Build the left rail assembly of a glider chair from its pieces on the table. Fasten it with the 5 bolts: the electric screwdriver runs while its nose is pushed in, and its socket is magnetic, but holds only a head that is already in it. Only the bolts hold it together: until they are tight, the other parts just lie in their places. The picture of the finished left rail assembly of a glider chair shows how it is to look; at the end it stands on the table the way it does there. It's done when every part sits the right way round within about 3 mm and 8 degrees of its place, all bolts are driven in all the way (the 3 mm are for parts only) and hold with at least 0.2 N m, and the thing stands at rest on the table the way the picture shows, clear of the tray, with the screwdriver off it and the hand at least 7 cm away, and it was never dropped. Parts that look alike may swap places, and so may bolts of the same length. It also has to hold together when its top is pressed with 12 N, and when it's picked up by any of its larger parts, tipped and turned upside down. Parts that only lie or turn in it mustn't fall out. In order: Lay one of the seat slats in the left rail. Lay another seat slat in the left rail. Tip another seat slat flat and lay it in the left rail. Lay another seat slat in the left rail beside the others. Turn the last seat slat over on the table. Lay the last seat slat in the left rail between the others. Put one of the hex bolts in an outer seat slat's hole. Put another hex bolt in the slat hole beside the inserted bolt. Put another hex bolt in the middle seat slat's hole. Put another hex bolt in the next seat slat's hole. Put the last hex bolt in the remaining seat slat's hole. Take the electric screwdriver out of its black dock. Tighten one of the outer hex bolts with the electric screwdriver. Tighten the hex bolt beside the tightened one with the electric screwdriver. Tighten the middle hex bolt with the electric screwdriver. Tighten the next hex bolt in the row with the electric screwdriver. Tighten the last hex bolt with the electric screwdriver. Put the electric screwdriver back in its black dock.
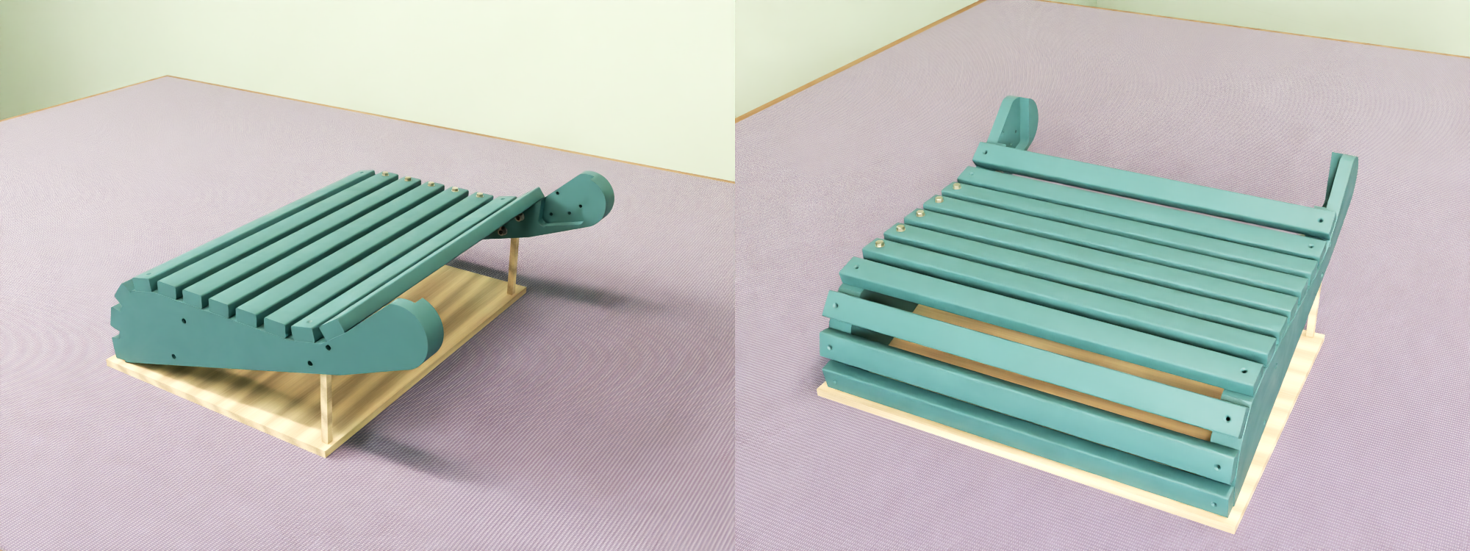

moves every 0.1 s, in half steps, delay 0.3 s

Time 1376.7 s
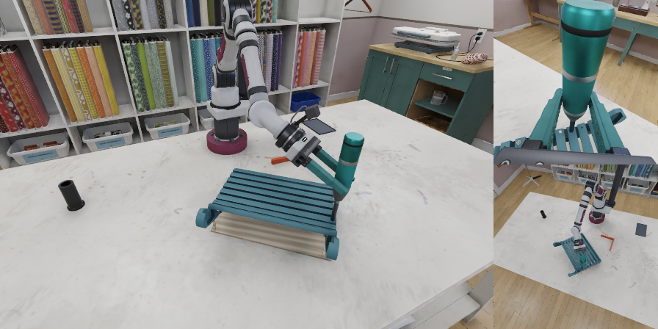C534 R556591360575546453446503416038

hold
hold
hold
hold
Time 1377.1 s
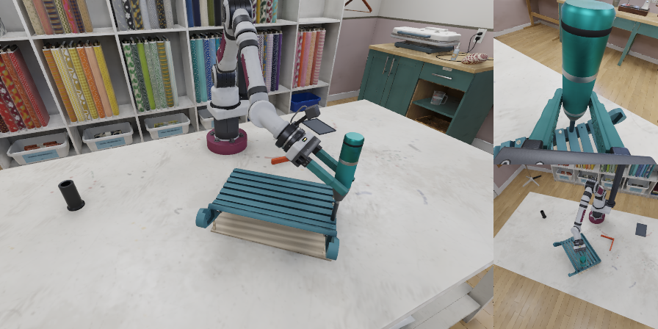C534 R556591360575546453446503416038

hold
hold
hold
hold
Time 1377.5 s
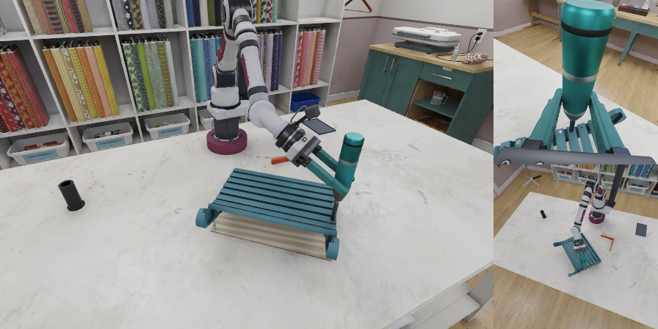C534 R556591360575546453446503416038

hold
hold
hold
hold
